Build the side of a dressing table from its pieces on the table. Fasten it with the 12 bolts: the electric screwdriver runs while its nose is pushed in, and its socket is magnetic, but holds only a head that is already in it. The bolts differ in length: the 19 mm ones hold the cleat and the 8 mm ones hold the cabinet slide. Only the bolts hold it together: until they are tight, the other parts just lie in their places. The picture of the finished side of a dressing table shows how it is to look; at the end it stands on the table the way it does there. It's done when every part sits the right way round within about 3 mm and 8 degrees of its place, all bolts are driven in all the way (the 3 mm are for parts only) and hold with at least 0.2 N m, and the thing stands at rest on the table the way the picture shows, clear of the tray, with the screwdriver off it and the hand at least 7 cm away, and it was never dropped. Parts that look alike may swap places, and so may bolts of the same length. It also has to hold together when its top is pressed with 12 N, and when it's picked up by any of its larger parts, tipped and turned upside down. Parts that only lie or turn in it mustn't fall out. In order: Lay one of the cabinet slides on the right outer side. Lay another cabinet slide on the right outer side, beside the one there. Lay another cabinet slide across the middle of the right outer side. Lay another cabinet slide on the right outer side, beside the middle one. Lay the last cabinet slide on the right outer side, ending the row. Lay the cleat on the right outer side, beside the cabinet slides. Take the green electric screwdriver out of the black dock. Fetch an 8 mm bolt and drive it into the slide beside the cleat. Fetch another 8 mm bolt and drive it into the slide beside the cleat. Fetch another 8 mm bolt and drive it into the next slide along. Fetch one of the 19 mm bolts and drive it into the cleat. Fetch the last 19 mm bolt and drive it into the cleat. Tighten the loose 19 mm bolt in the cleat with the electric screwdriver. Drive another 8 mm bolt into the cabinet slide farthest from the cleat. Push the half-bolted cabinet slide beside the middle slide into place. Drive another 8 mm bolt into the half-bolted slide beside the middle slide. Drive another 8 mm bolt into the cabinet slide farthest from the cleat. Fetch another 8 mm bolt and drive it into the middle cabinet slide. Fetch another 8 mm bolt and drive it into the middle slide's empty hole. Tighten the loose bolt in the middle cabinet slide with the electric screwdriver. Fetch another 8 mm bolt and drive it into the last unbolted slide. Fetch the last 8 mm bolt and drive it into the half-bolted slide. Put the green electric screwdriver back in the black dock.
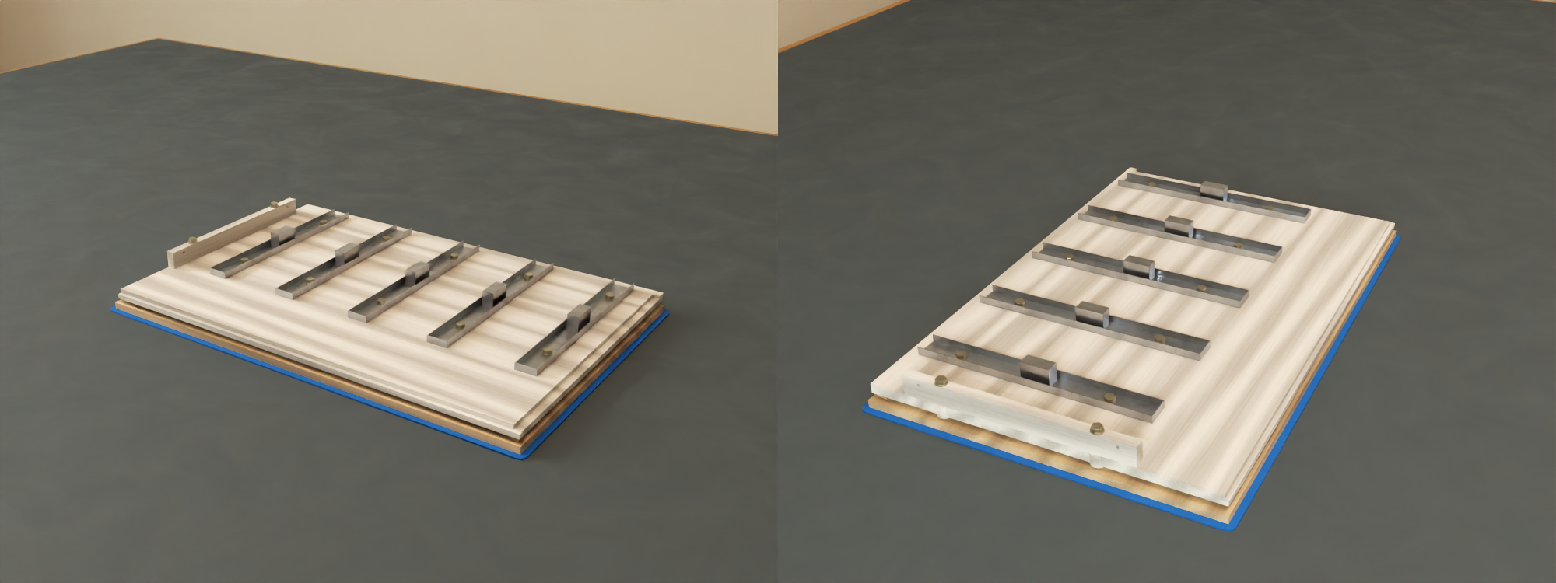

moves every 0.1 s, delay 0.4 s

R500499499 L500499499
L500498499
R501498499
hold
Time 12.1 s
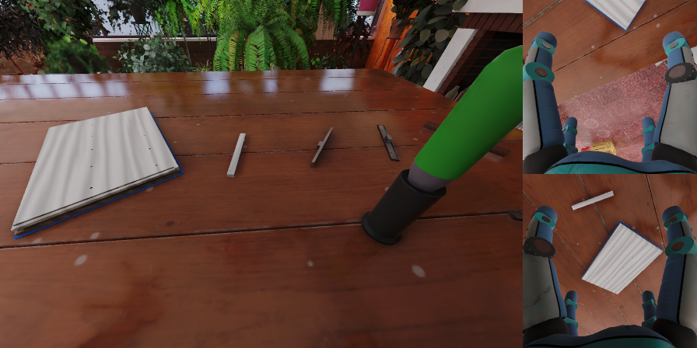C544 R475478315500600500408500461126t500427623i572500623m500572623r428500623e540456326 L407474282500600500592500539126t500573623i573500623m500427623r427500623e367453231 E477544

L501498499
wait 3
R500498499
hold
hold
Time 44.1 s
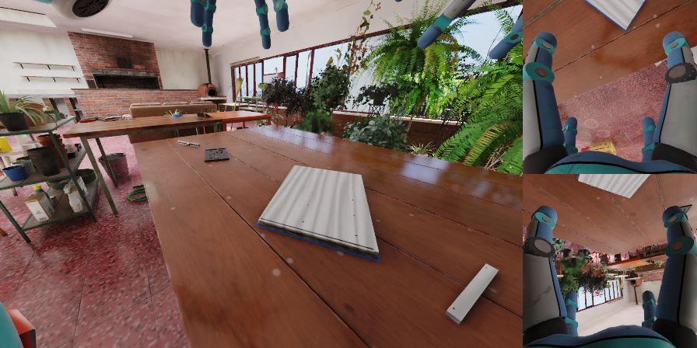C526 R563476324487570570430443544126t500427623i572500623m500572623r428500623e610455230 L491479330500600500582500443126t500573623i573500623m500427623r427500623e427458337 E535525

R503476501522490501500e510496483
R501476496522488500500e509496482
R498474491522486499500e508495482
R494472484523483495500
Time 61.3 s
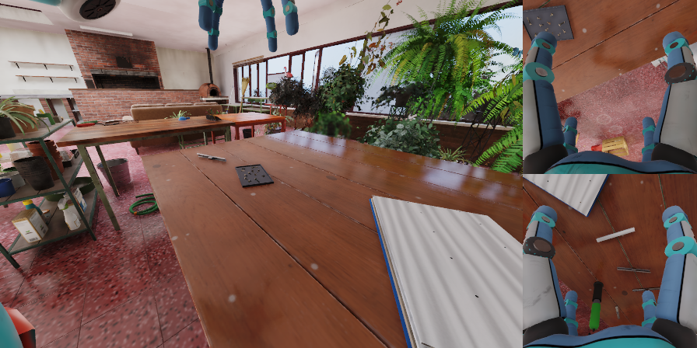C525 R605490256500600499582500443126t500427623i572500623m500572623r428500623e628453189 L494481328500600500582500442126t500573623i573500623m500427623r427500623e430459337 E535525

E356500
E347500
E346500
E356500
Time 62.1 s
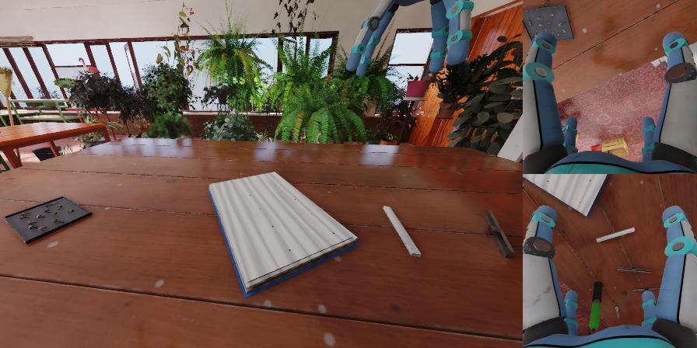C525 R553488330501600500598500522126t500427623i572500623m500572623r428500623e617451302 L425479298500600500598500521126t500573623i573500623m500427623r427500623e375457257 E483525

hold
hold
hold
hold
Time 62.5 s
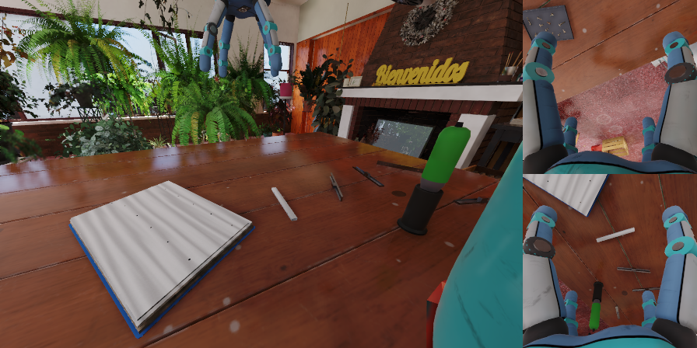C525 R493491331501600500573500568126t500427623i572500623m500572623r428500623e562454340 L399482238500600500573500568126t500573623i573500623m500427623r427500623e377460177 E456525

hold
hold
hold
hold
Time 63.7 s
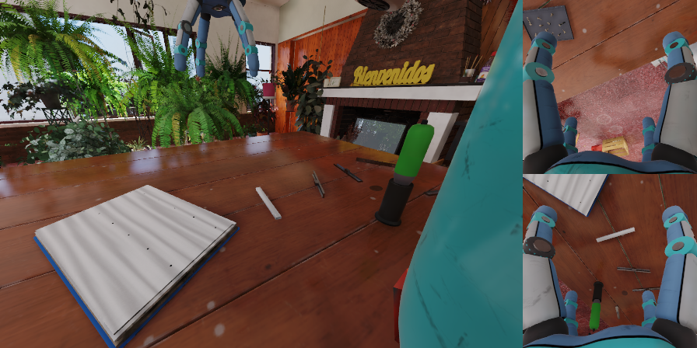C525 R480493336501600500566500575126t500428623i572500623m500572623r428500623e548456351 L395484235500600500567500574126t500573623i573500623m500427623r427500623e378462172 E453525

R543516522500528500500t500505500i489500500m500489500r511500500
R545516523501529500500t500505500i488500500m500488500r512500500
R544516523501529500500t500507500i489500500m500489500r511500500
R544516524500529500500t500508500i490500500m500490500r510500500
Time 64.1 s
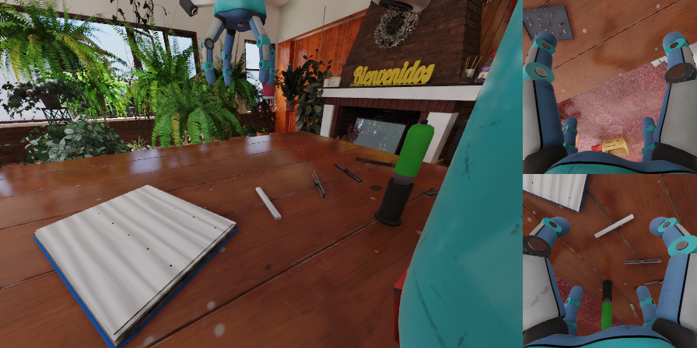C525 R490497342501600500582499557104t500441623i558500623m500558623r442500623e560457350 L395484235500600500567500574126t500573623i573500623m500427623r427500623e378462172 E453525

R545516524500529500500t500509500i495500500m500495500r505500500
R545516523500530500500t500508500i496500500m500496500r504500500
R543516522500529500500
R543517522500529500500t500508498i483500496m500483496r517500496
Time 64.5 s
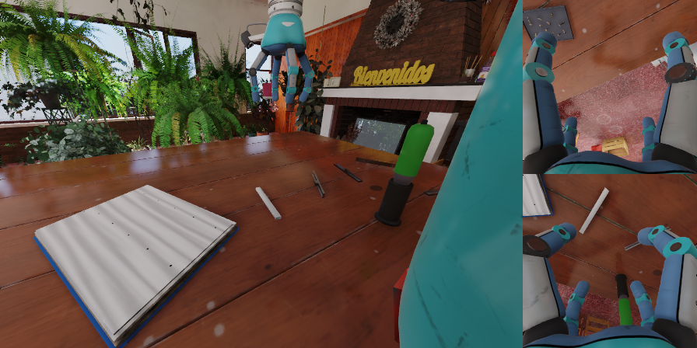C525 R509505352501600500599499516083t500448623i545500623m500545623r455500623e580456344 L395484235500600500567500574126t500573623i573500623m500427623r427500623e378462172 E453525

R544517523500529500500t500520494i468500488m500468488r532500488
R544516523501529500500t500527491i463500482m500463482r537500482
R544517523501530500500t500496502i513500503m500513503r487500503
R543517523500529500500i526500509m500526509r474500509
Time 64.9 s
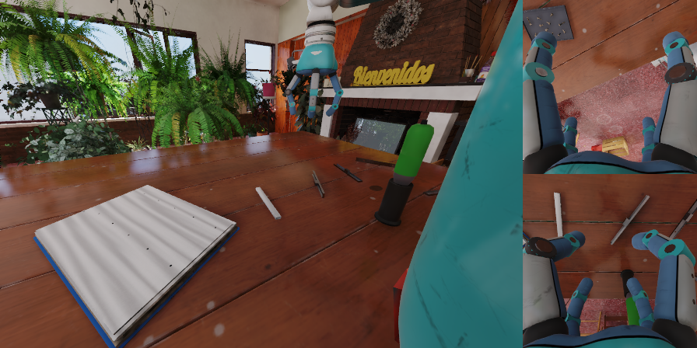C525 R528513363500600499596500471068t500458623i539500623m500539623r461500623e594453335 L395484235500600500567500574126t500573623i573500623m500427623r427500623e378462172 E453525

R543516523500529500500
R544516523500530499500
R544517523500529499500
R544517523501529500500
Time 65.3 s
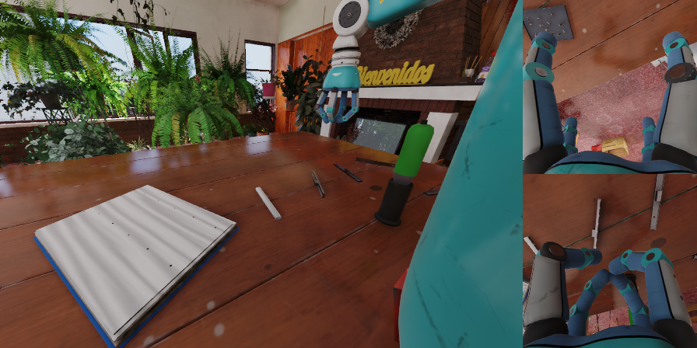C525 R546522373500600500573500432019t500478618i510500614m500510614r490500614e600450328 L395484235500600500567500574126t500573623i573500623m500427623r427500623e378462172 E453525

R543517522501529500500
R544516523500529500500
R544516524500529500500
R542516523501529500500
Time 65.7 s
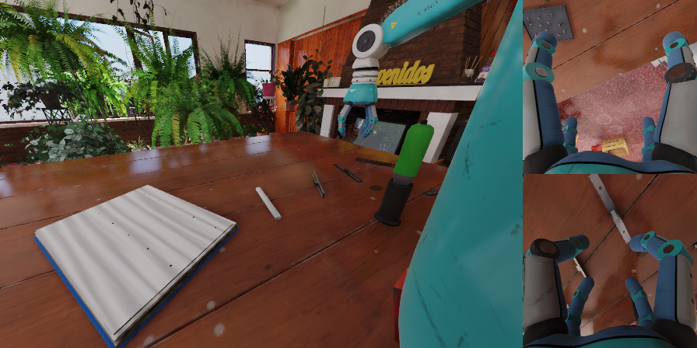C525 R566530384500600499536499407061t500462623i537500623m500537623r463500623e601450327 L395484235500600500567500574126t500573623i573500623m500427623r427500623e378462172 E453525

R543517522501529499500
R540515520500527499500
R535513518500524500500e486525517
R524512513501516500500
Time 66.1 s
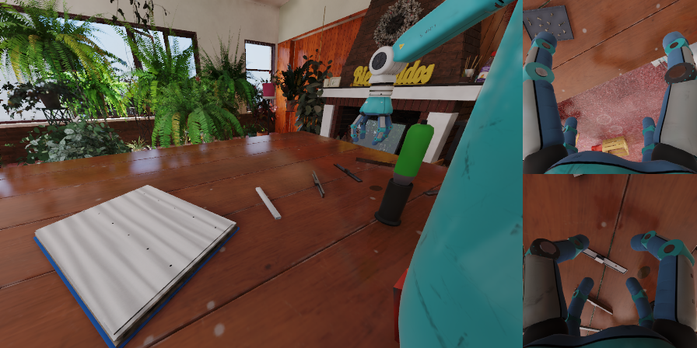C525 R584538395500600499492499400062t500462623i537500623m500538623r463500623e599454331 L395484235500600500567500574126t500573623i573500623m500427623r427500623e378462172 E453525

R512512508501508500500
R506509502500503499500
hold
R501499499
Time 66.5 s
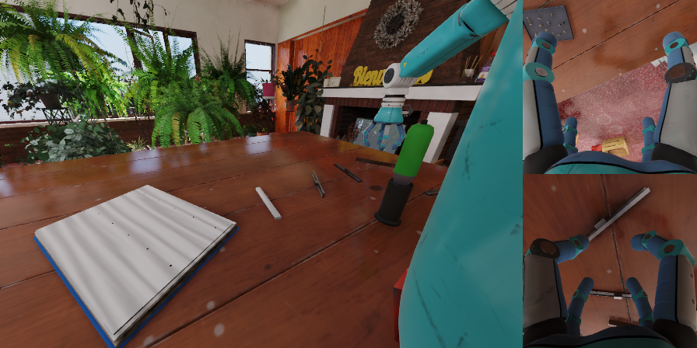C525 R602545404500600499452499412062t500462623i538500623m500538623r463500623e594465338 L395484235500600500567500574126t500573623i573500623m500427623r427500623e378462172 E453525

hold
hold
hold
R500498500
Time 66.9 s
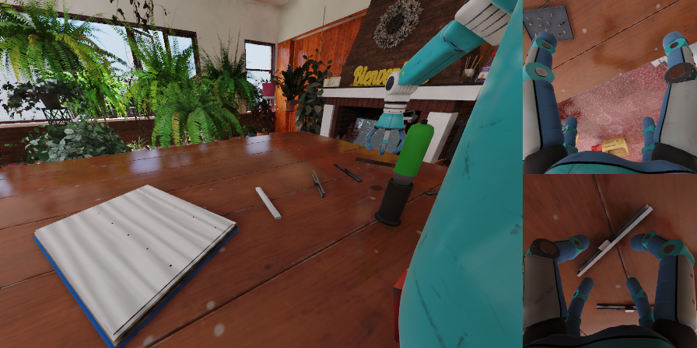C525 R605550407500600499446500416062t500462623i538500623m500538623r462500623e592470341 L395484235500600500567500574126t500573623i573500623m500427623r427500623e378462172 E453525

hold
hold
hold
hold
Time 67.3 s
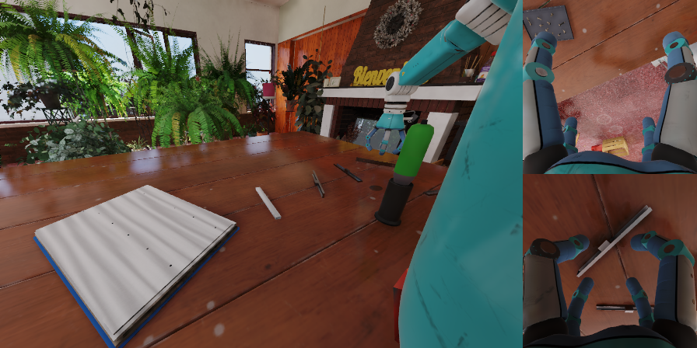C525 R605550407500600500446500416062t500462623i538500623m500538623r462500623e592470341 L395484235500600500567500574126t500573623i573500623m500427623r427500623e378462172 E453525

hold
hold
hold
hold
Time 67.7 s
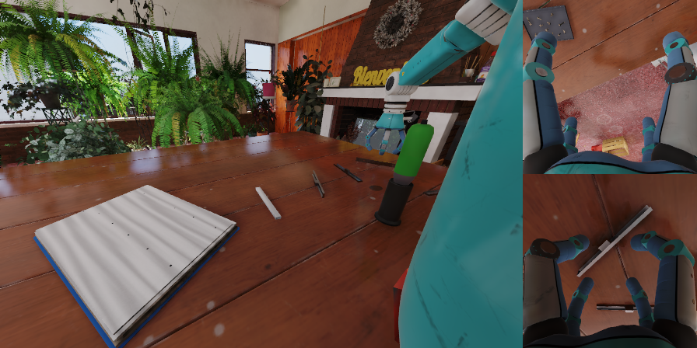C525 R605550407500600500446500416062t500462623i538500623m500538623r462500623e592470341 L395484235500600500567500574126t500573623i573500623m500427623r427500623e378462172 E453525

hold
hold
hold
hold
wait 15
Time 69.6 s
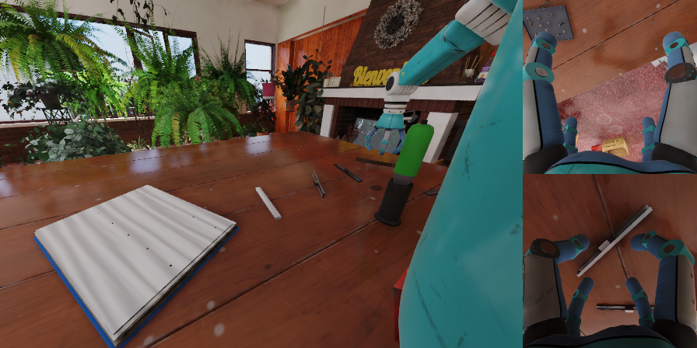C525 R605550407500600500446500416062t500462623i538500623m500538623r462500623e592470341 L395484235500600500567500574126t500573623i573500623m500427623r427500623e378462172 E453525

hold
hold
hold
hold
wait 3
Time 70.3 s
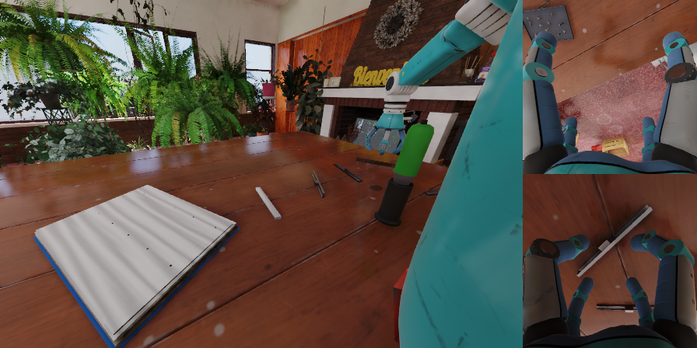C525 R605550407500600500446500416062t500462623i538500623m500538623r462500623e592470341 L395484235500600500567500574126t500573623i573500623m500427623r427500623e378462172 E453525

hold
hold
hold
hold
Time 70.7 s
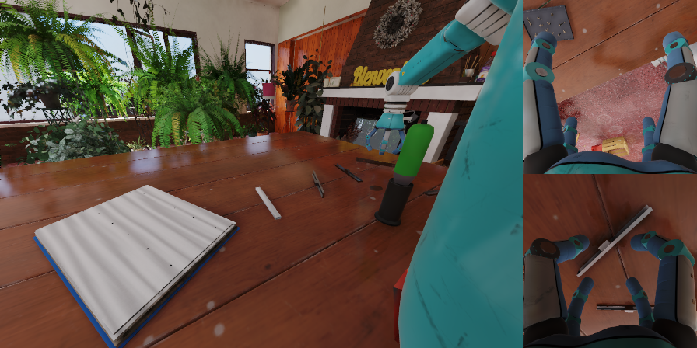C525 R605550407500600500446500416062t500462623i538500623m500538623r462500623e592470341 L395484235500600500567500574126t500573623i573500623m500427623r427500623e378462172 E453525

hold
hold
hold
hold
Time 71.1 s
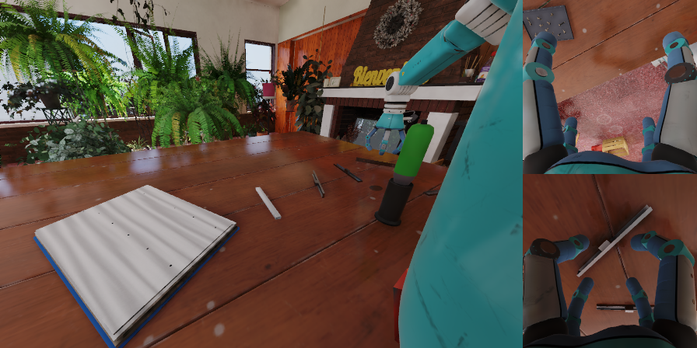C525 R605550407500600500446500416062t500462623i538500623m500538623r462500623e592470341 L395484235500600500567500574126t500573623i573500623m500427623r427500623e378462172 E453525

hold
hold
hold
hold
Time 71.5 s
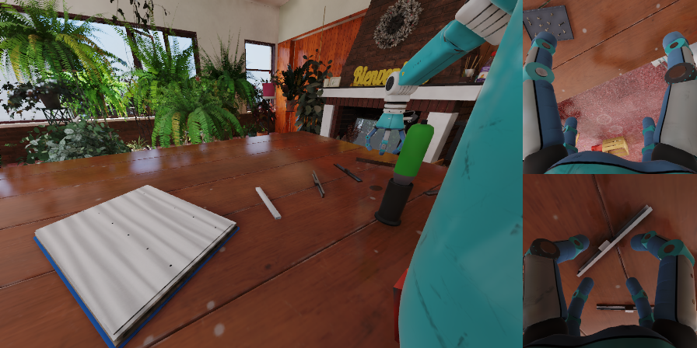C525 R605550407500600500446500416062t500462623i538500623m500538623r462500623e592470341 L395484235500600500567500574126t500573623i573500623m500427623r427500623e378462172 E453525

hold
hold
hold
hold
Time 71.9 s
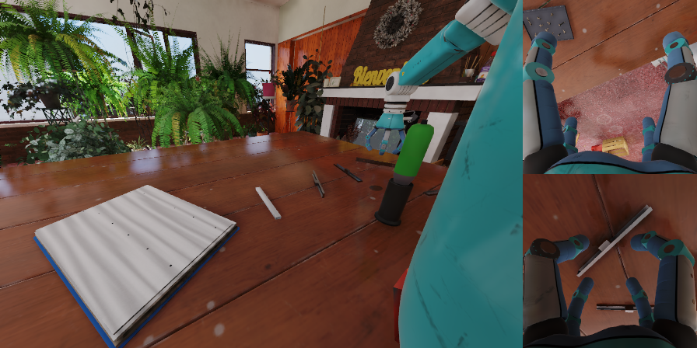C525 R605550407500600500446500416062t500462623i538500623m500538623r462500623e592470341 L395484235500600500567500574126t500573623i573500623m500427623r427500623e378462172 E453525

hold
hold
hold
hold
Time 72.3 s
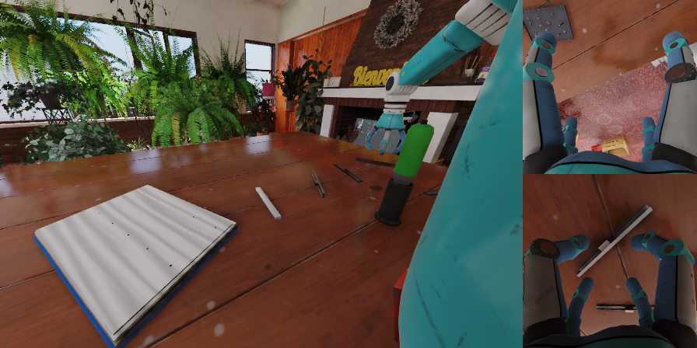C525 R605550407500600500446500416062t500462623i538500623m500538623r462500623e592470341 L395484235500600500567500574126t500573623i573500623m500427623r427500623e378462172 E453525

hold
hold
hold
hold
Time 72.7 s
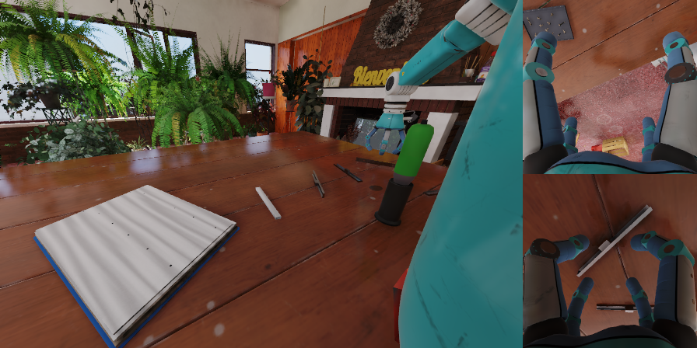C525 R605550407500600500446500416062t500462623i538500623m500538623r462500623e592470341 L395484235500600500567500574126t500573623i573500623m500427623r427500623e378462172 E453525

hold
hold
hold
hold
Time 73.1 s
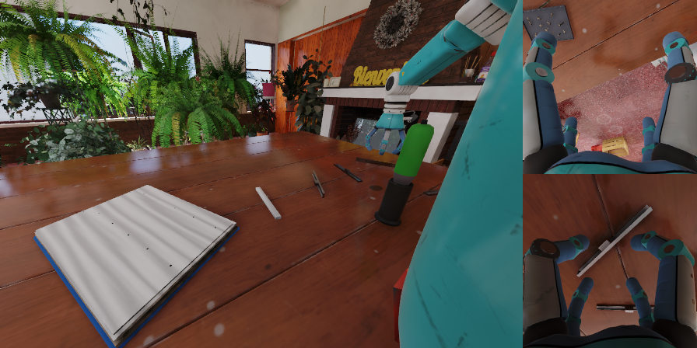C525 R605550407500600500446500416062t500462623i538500623m500538623r462500623e592470341 L395484235500600500567500574126t500573623i573500623m500427623r427500623e378462172 E453525

hold
hold
hold
hold
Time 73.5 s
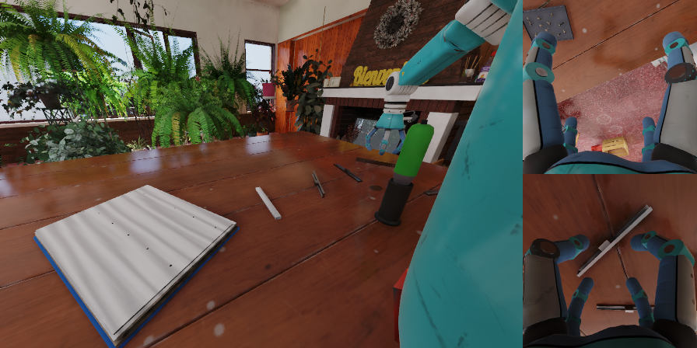C525 R605550407500600500446500416062t500462623i538500623m500538623r462500623e592470341 L395484235500600500567500574126t500573623i573500623m500427623r427500623e378462172 E453525

hold
hold
hold
hold
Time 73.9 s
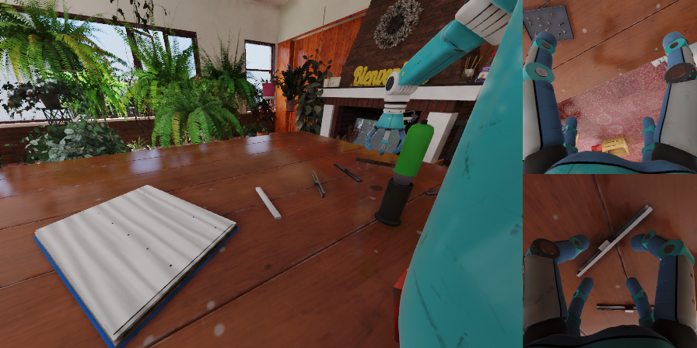C525 R605550407500600500446500416062t500462623i538500623m500538623r462500623e592470341 L395484235500600500567500574126t500573623i573500623m500427623r427500623e378462172 E453525

hold
hold
hold
hold
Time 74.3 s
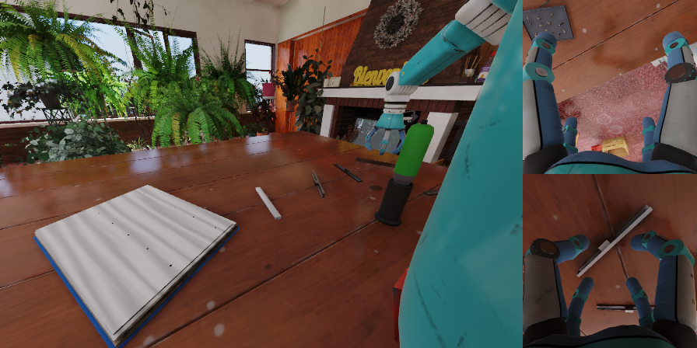C525 R605550407500600500446500416062t500462623i538500623m500538623r462500623e592470341 L395484235500600500567500574126t500573623i573500623m500427623r427500623e378462172 E453525

hold
hold
R498500499t500495500i505500500m500505500r495500500
R489504498500499500500
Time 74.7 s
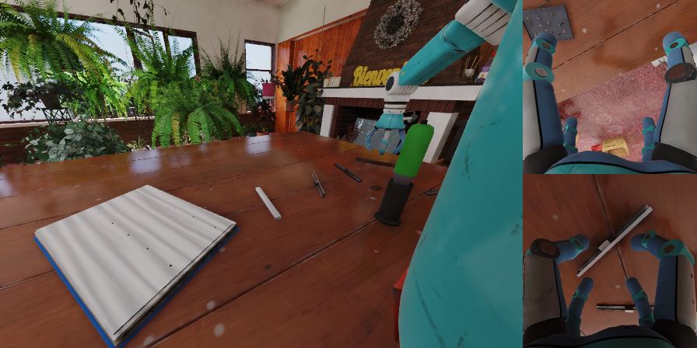C525 R605550407500600500446500416062t500462623i538500623m500538623r462500623e592470341 L395484235500600500567500574126t500573623i573500623m500427623r427500623e378462172 E453525

R483508497
R483512496500499501500
R487515496
R493517498500499500500
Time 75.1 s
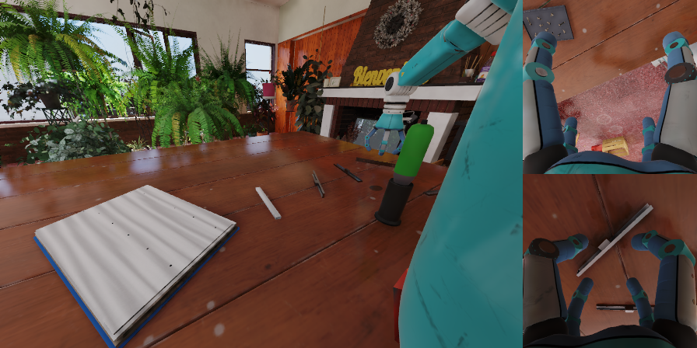C525 R604550406500600500446500416066t500460623i540500623m500540623r460500623e592470341 L395484235500600500567500574126t500573623i573500623m500427623r427500623e378462172 E453525

R497515498
R497508495
R496501491
R496498491
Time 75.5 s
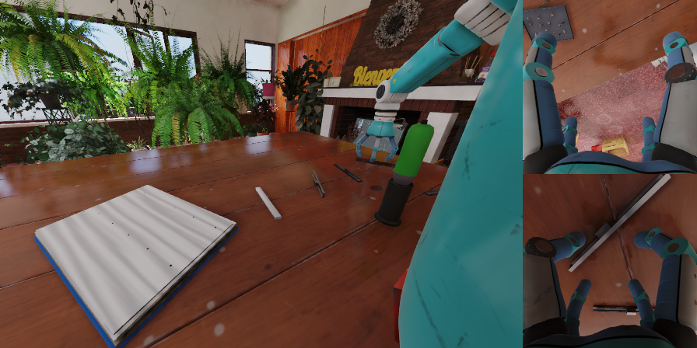C525 R597557405500600500447499415071t500458623i542500623m500542623r458500623e591470341 L395484235500600500567500574126t500573623i573500623m500427623r427500623e378462172 E453525

R495497491
R495496491
R496493492t500505500i496500500m500496500r504500500
R500486497t500507499i490500499m500490499r510500499
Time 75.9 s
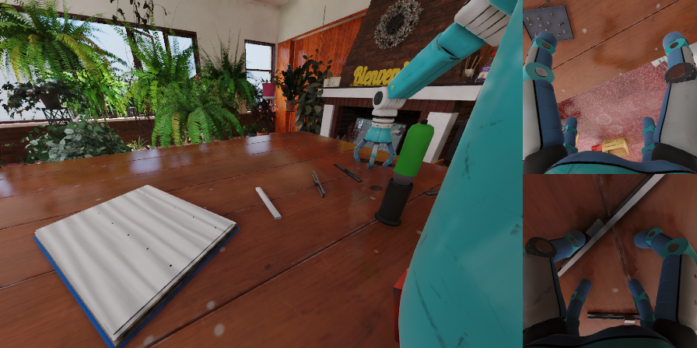C525 R595560402500600500448500415071t500458623i542500623m500542623r458500623e592470341 L395484235500600500567500574126t500573623i573500623m500427623r427500623e378462172 E453525

R505482503t500519496i473500493m500473493r527500493
R515484508t500530488i459500481m500459481r541500481
R522488512t500496501i506500502m500506502r494500502
R521492512
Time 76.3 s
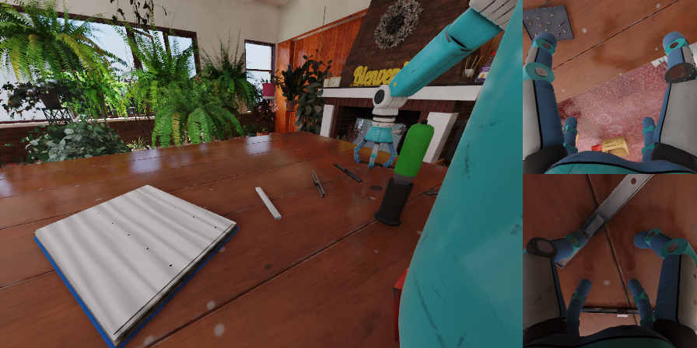C525 R594558399500600500448500415067t500460623i541500623m500541623r459500623e594466339 L395484235500600500567500574126t500573623i573500623m500427623r427500623e378462172 E453525

R515495509
R507497504i512500502m500512502r488500502
hold
hold
